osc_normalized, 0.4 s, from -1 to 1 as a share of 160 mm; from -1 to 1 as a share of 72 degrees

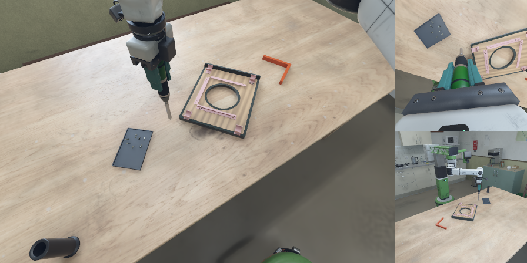R 839 64 237, 1 0 -100, 55 -83 0, 31. Base. Head -31 59. Camera 500 160 553, 44 -27 -86, -52 -85 0

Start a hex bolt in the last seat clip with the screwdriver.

[0.077, -0.453, -0.024, 0.003, 0.001, 0.307, 0.99, 0.000, 0.000, 0.000, 0.000, 0.000]
